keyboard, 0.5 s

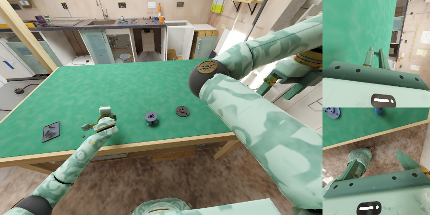R 376 247 270, 0 100 0, 99 0 11, 110. L -311 463 392, -43 40 80, 7 -88 48, 15. Base. Camera 553, 0 74 67, 100 0 0

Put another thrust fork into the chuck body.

L> d64 r8 w5 i11 e25 j24 x15
